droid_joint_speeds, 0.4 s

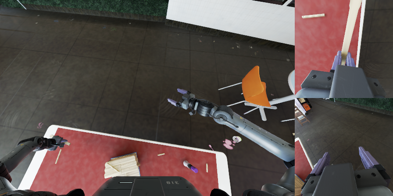R joints 25 69 -57 120 -13 -11 60, 479 -188 494, 60 60 -53, 71 -71 0, 94. L joints 4 68 -61 48 -30 13 139, 169 715 195, 1 3 -100, 93 -36 0, 17. Torso joints 770. Base. Head 0 69. Camera 216 0 1118, 36 0 -93, 0 -100 0

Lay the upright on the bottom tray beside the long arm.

[0.00, 0.00, 0.00, 0.00, 0.00, 0.00, 0.00, 0.00, -0.48, 0.35, -0.16, 1.02, 0.89, -0.74, -0.70, 0.88, 0.000, 0.000, 0.000, 0.000, 0.00, 0.00]
